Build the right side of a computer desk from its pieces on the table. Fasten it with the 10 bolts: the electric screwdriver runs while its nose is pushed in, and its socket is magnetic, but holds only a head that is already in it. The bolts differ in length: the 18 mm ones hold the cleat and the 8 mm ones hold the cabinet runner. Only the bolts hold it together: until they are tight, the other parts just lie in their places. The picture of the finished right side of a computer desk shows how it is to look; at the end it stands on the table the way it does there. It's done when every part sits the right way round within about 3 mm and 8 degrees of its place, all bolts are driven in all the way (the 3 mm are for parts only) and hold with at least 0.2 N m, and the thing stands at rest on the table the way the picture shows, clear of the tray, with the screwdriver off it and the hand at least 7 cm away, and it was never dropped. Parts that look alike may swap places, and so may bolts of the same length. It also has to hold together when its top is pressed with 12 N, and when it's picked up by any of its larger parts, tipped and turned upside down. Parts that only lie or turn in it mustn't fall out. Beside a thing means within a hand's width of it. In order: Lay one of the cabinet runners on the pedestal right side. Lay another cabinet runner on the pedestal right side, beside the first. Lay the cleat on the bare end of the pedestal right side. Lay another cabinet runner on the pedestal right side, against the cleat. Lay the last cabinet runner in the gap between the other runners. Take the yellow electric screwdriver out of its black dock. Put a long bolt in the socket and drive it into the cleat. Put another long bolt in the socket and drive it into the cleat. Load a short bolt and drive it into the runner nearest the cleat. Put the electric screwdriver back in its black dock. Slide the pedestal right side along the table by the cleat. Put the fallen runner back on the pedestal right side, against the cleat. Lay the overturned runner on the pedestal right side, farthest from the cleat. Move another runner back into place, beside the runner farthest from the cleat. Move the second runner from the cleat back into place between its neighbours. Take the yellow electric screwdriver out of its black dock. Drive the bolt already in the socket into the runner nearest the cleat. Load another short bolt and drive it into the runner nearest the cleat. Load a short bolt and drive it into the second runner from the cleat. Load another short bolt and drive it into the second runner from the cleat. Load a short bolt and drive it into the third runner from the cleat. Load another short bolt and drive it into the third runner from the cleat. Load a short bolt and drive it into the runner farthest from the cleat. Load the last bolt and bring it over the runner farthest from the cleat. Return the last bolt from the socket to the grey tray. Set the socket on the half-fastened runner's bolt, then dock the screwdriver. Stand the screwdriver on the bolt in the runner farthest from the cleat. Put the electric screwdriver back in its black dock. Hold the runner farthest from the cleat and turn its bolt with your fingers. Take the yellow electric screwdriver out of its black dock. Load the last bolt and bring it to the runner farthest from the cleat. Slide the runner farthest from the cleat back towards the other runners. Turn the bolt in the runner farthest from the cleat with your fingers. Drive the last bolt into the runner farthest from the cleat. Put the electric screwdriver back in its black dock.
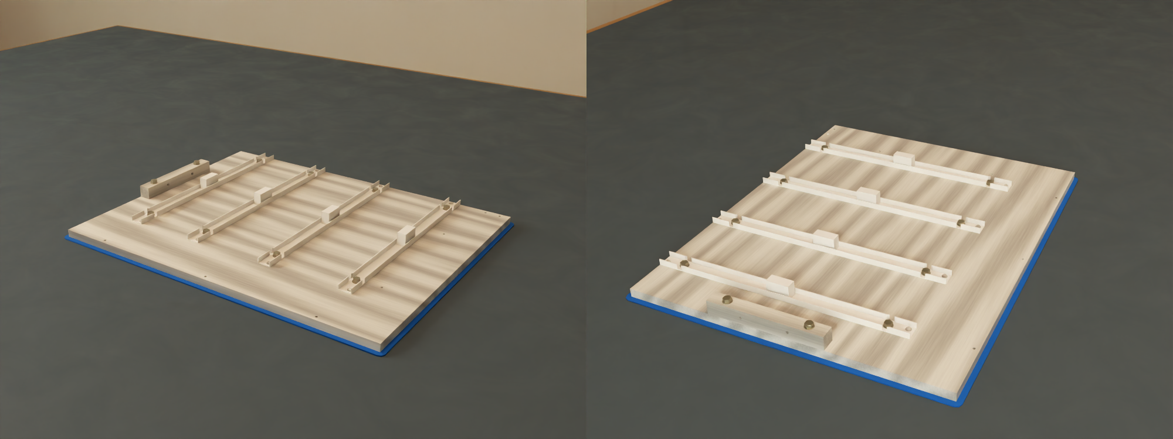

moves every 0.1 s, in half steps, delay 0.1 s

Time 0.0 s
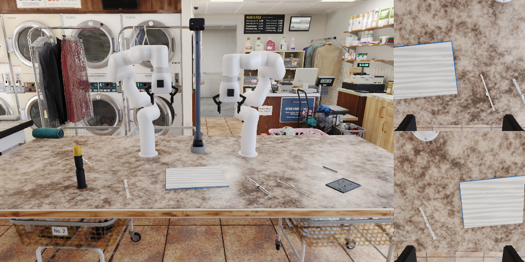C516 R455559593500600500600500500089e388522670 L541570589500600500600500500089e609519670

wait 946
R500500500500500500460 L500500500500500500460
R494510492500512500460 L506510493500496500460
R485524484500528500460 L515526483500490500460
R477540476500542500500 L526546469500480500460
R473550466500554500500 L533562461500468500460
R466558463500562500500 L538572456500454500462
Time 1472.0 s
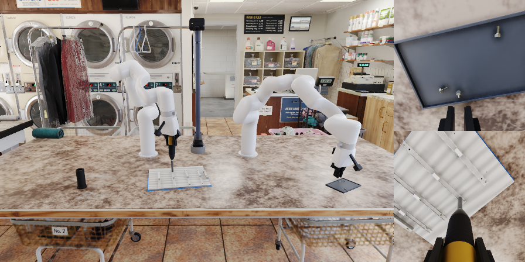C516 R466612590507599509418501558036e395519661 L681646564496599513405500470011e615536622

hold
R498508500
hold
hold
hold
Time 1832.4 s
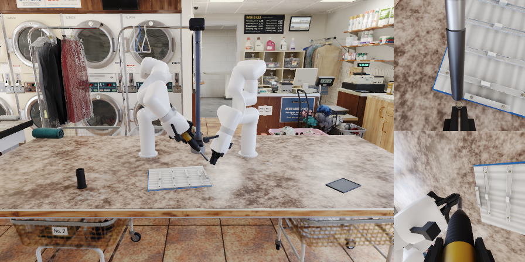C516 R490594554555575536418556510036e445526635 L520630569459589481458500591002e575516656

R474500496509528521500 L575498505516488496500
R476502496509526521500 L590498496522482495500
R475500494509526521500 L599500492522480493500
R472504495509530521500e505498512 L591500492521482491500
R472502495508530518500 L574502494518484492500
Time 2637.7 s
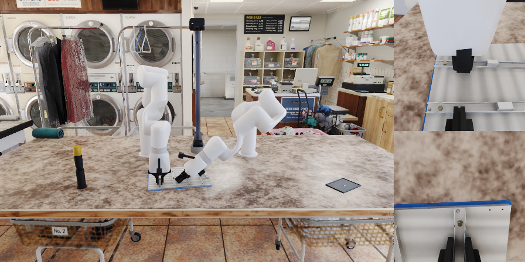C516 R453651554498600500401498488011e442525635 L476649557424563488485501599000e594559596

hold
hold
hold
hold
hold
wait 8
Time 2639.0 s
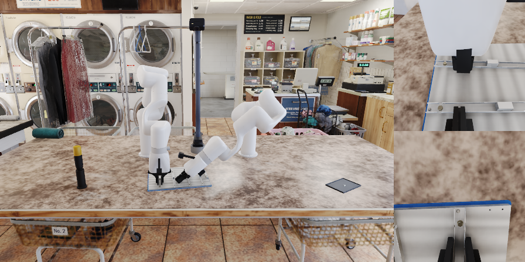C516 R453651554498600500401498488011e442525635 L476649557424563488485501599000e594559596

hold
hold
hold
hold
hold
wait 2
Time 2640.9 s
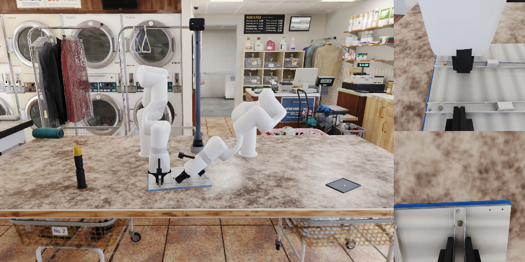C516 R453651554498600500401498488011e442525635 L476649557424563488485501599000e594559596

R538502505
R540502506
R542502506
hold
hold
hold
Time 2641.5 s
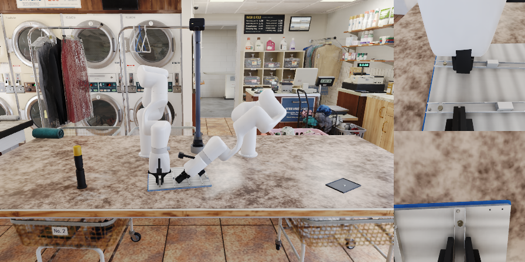C516 R453651554498600500401498488011e442525635 L476649557424563488485501599000e594559596

hold
hold
hold
hold
hold
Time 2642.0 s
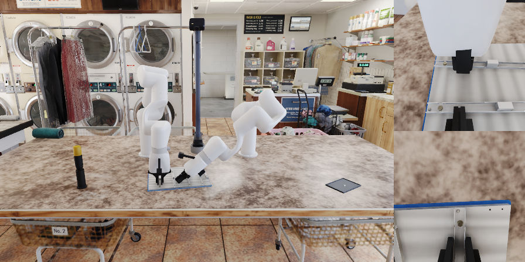C516 R453651554498600500401498488011e442525635 L476649557424563488485501599000e594559596

hold
hold
hold
hold
hold
hold
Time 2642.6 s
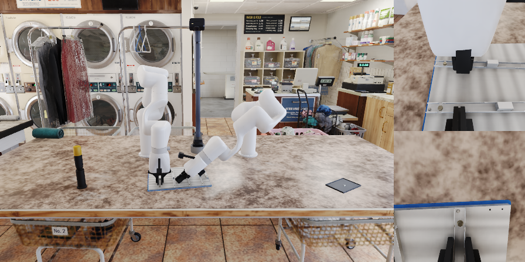C516 R453651554498600500401498488011e442525635 L476649557424563488485501599000e594559596

hold
hold
hold
hold
hold
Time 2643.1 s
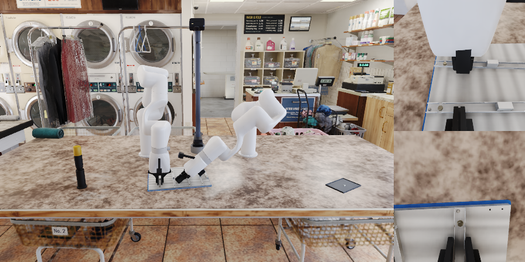C516 R453651554498600500401498488011e442525635 L476649557424563488485501599000e594559596

hold
hold
hold
hold
hold
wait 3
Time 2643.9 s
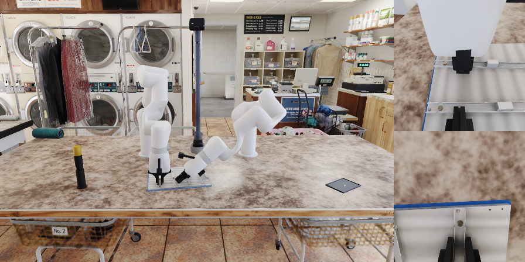C516 R453651554498600500401498488011e442525635 L476649557424563488485501599000e594559596

hold
hold
hold
hold
hold
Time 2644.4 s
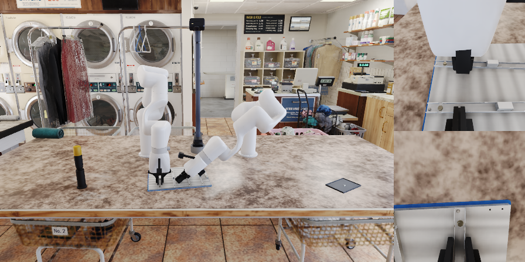C516 R453651554498600500401498488011e442525635 L476649557424563488485501599000e594559596

hold
hold
hold
hold
hold
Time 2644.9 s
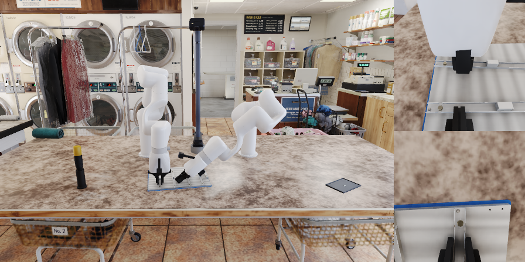C516 R453651554498600500401498488011e442525635 L476649557424563488485501599000e594559596

hold
hold
hold
hold
hold
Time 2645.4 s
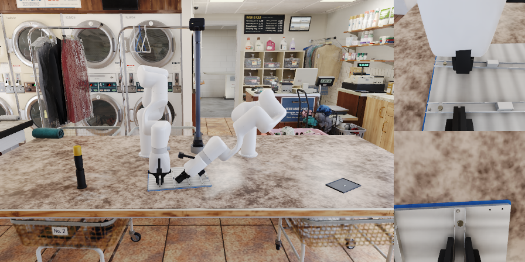C516 R453651554498600500401498488011e442525635 L476649557424563488485501599000e594559596

hold
hold
hold
hold
hold
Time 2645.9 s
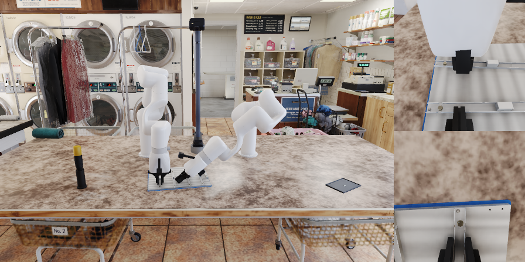C516 R453651554498600500401498488011e442525635 L476649557424563488485501599000e594559596

hold
hold
hold
hold
hold
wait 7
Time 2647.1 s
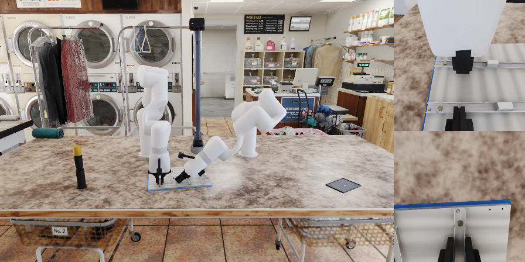C516 R453651554498600500401498488011e442525635 L476649557424563488485501599000e594559596

hold
hold
hold
hold
hold
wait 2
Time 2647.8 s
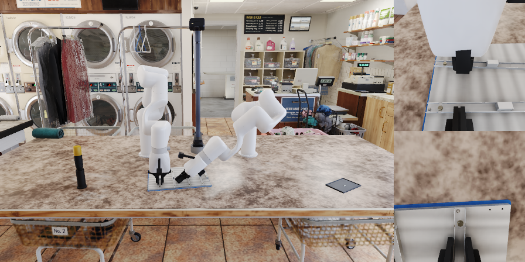C516 R453651554498600500401498488011e442525635 L476649557424563488485501599000e594559596

hold
hold
hold
hold
hold
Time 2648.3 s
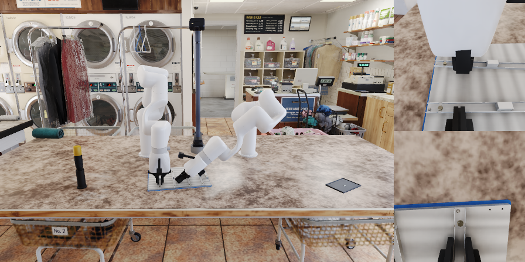C516 R453651554498600500401498488011e442525635 L476649557424563488485501599000e594559596

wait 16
R542502506
R544502507
R546502507
hold
hold
hold
hold
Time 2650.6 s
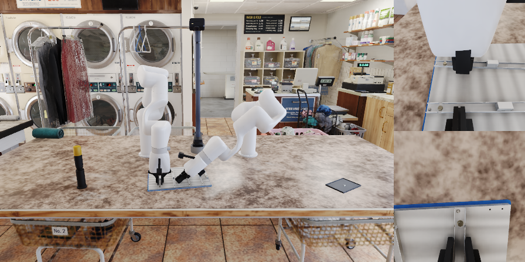C516 R453651554497600500401497489011e442525635 L476649557424563488485501599000e594559596

hold
hold
hold
hold
hold
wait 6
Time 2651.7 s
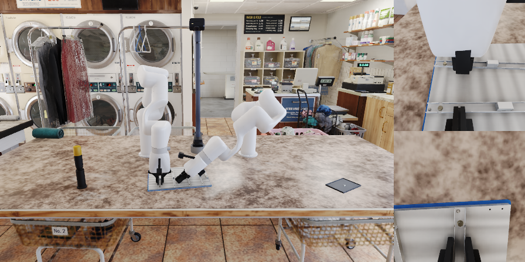C516 R453651554497600500401497489011e442525635 L476649557424563488485501599000e594559596

hold
hold
hold
hold
hold
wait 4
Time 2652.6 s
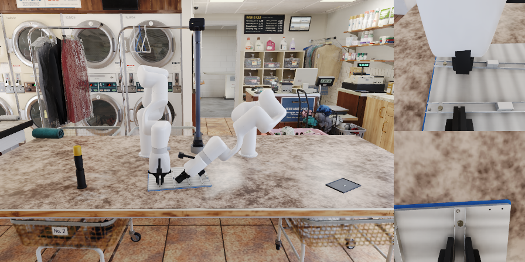C516 R453651554497600500401497489011e442525635 L476649557424563488485501599000e594559596

hold
hold
hold
hold
hold
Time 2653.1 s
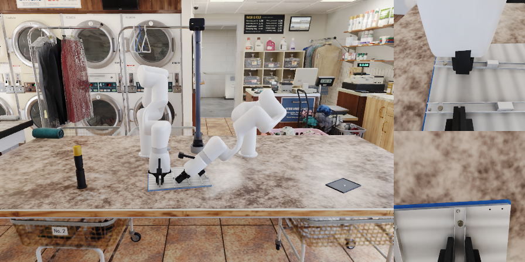C516 R453651554497600500401497489011e442525635 L476649557424563488485501599000e594559596

hold
hold
hold
hold
R546502507
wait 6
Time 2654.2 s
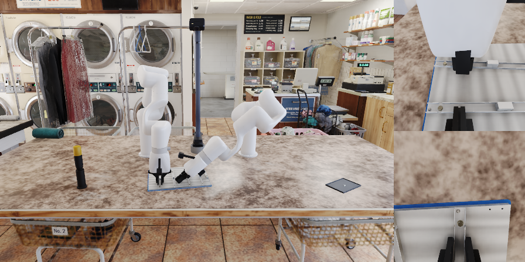C516 R453651554497600500401497489011e442525635 L476649557424563488485501599000e594559596

hold
hold
hold
hold
hold
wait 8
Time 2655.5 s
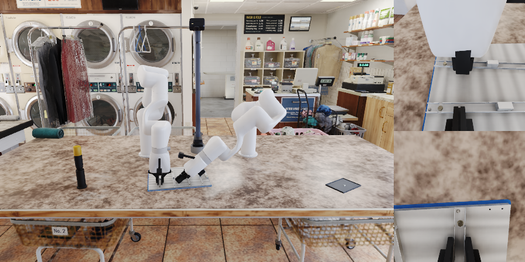C516 R453651554497600500401497489011e442525635 L476649557424563488485501599000e594559596

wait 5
R542502506
R540502506
R536502505
R532502506
R528502505
R526502504
R522502503
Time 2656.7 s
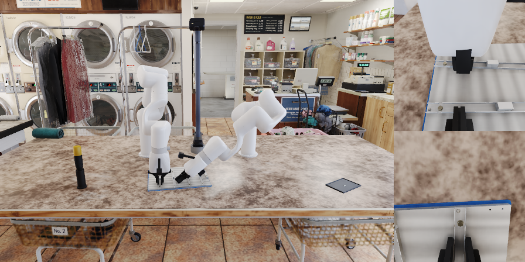C516 R453651554498600500401498488011e442525635 L476649557424563488485501599000e594559596

R517502504
R514502503
R512502503
R508502502
R504502501
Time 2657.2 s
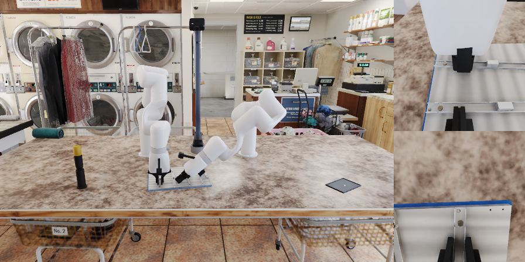C516 R453651554499600500401499487011e441524635 L476649557424563488485501599000e594559596

R502502500
R498502501
R494502500
R492502500
hold
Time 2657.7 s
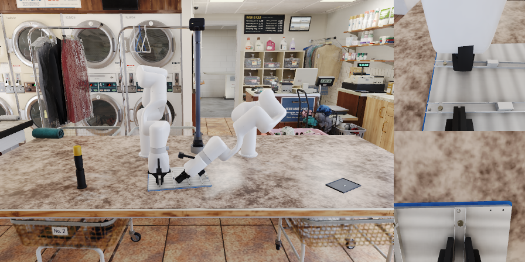C516 R453651554501600500401501486011e441524635 L476649557424563488485501599000e594559596

hold
hold
hold
R490502499
hold
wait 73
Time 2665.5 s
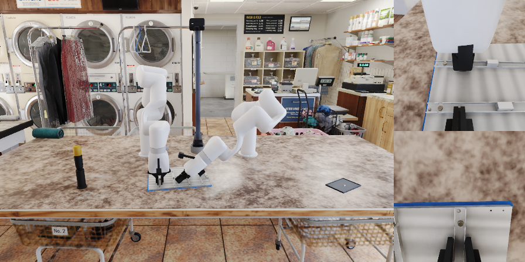C516 R453651554501600500401501486011e441524635 L476649557424563488485501599000e594559596

hold
hold
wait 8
R496502501
R502502500
R510502502
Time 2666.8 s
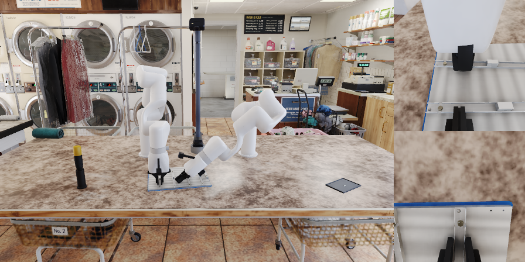C516 R453651554501600500401501486011e441524635 L476649557424563488485501599000e594559596

R516502502
R524502504
R530502505
R537502507
R544502507
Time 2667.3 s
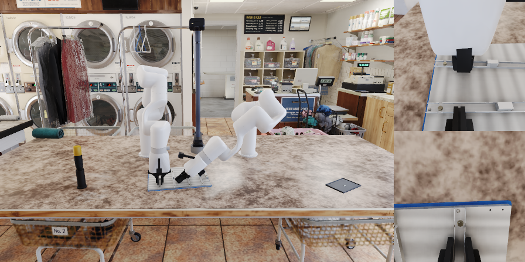C516 R453651554499600500401499487011e442524635 L476649557424563488485501599000e594559596

R548502508
hold
R543502509
R535502507
R530502505
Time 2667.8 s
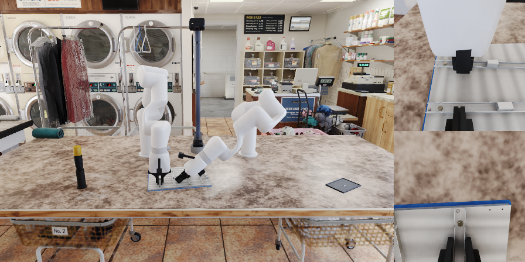C516 R453651554498600500401498488011e442525635 L476649557424563488485501599000e594559596

R521502505
R516502504
R508502502
R500502502
R494502500
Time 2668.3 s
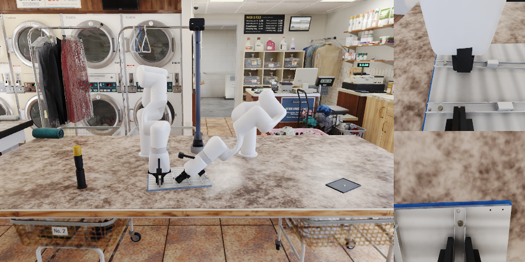C516 R453651554500600500401499487011e441524635 L476649557424563488485501599000e594559596

R492502500
hold
R496502501
R501502502
R510502502
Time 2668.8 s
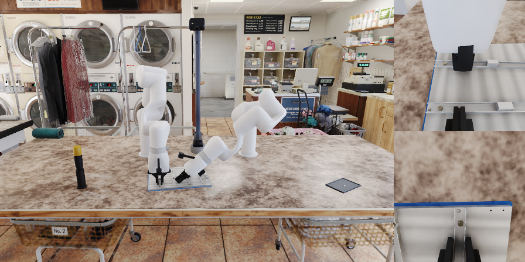C516 R453651554501600500401501486011e441524635 L476649557424563488485501599000e594559596

R516502504
R523502506
R530502505
R537502507
R543502509
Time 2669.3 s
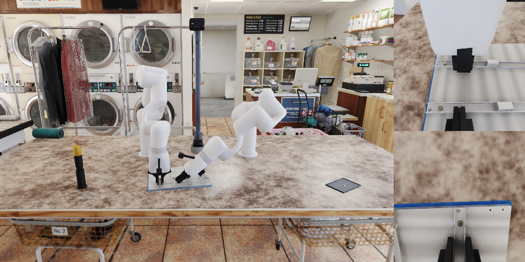C516 R453651554499600500401499487011e441524635 L476649557424563488485501599000e594559596

R547502510
hold
R543502509
R535502507
R530502505
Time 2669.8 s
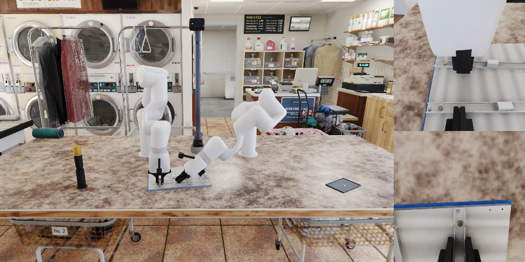C516 R453651554498600500401498488011e442524635 L476649557424563488485501599000e594559596

R521500505
R516500504e505500503
R508500502
R502502500
R494502499
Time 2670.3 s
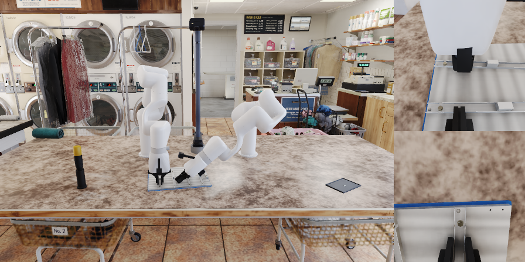C516 R453651554499600500401499487011e442524635 L476649557424563488485501599000e594559596

R492502500
hold
R496502499
R504502501
R510502502
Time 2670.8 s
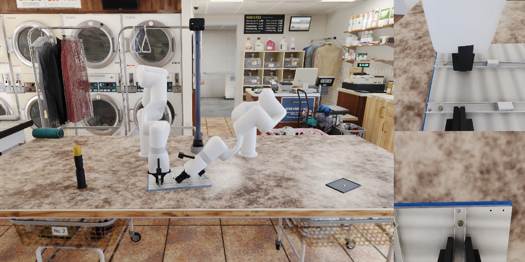C516 R453651554501600500401501486011e441524635 L476649557424563488485501599000e594559596

R517502504
R524502504
R532502506
R537502507
R544502507
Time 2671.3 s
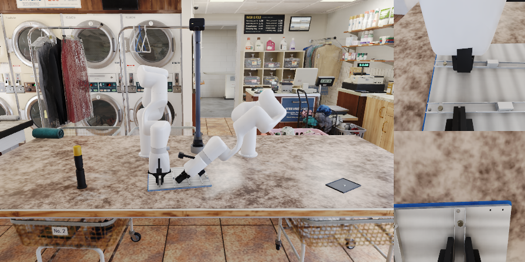C516 R453651554499600500401499487011e442525635 L476649557424563488485501599000e594559596

R548502508
hold
R543502509
R535502507
R530502505
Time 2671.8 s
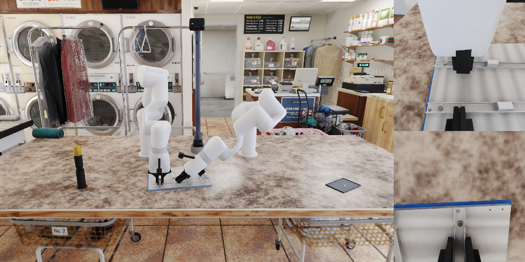C516 R453651554498600500401498488011e442525635 L476649557424563488485501599000e594559596

R521502505
R516502504
R508502502
R502502500
R494502499
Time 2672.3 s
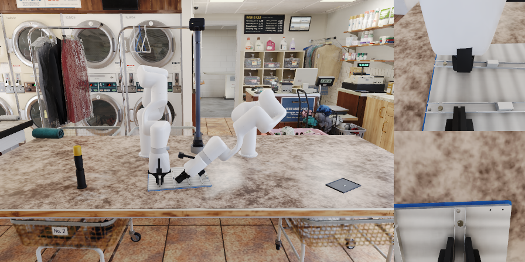C516 R453651554499600500401499487011e442524635 L476649557424563488485501599000e594559596

R492502500
hold
hold
hold
hold
